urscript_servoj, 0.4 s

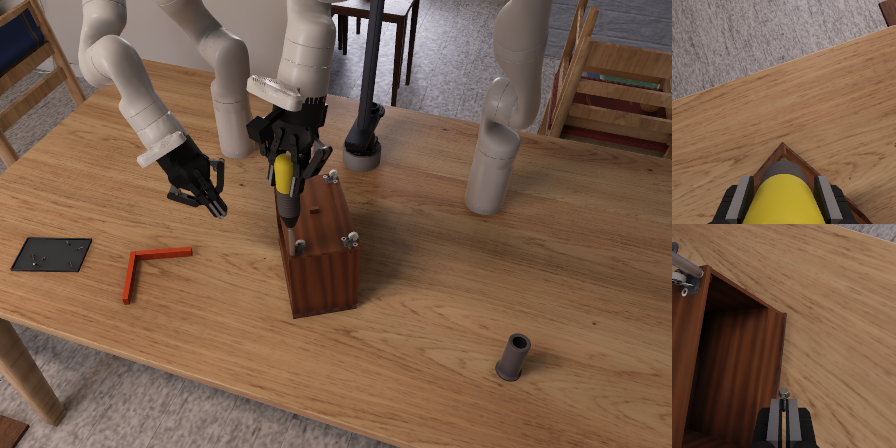R joints -33 29 -46 110 -22 39 40, 475 -152 215, 10 58 -81, 54 -72 -44, 2. L joints 15 25 -36 71 23 73 149, 520 18 370, 29 -11 -95, -33 -94 1, 37. Camera 1150 309 967, -67 -22 -71, -32 95 1
servoj([-0.5787, 0.4998, -0.8019, 1.9278, -0.3871, 0.6877, 0.6987]) # right
rq_move(249) # right
servoj([0.2644, 0.4308, -0.6259, 1.2369, 0.4046, 1.2771, 2.6018]) # left
rq_move(145) # left

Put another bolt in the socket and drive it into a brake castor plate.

servoj([-0.5810, 0.5871, -1.0273, 1.9839, -0.3548, 0.4870, 1.0483]) # right
rq_move(255) # right
servoj([0.2612, 0.4345, -0.6271, 1.2445, 0.4044, 1.2701, 2.6066]) # left
rq_move(179) # left
